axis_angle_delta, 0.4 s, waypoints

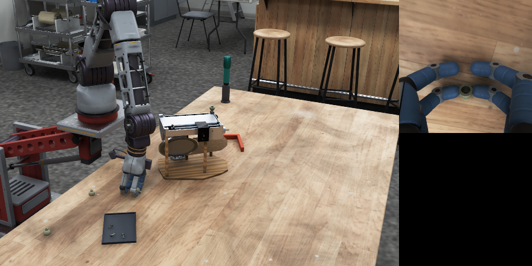R 638 -312 2, -14 -3 -99, -23 97 0, 14, tips 18 -15 131, 18 14 131, -18 16 131, -18 -17 131. Base. Camera 1390 -1491 825, -36 84 -40, 91 41 2

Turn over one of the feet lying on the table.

position: 0.0 0.0 0.0; gripper: 0.1; thumb: 0.0 0.5 0.0; index: 0.0 -0.8 0.0; middle: 0.0 0.1 0.0; ring: 0.0 -0.1 0.0
base: 0.0 0.0 0.0
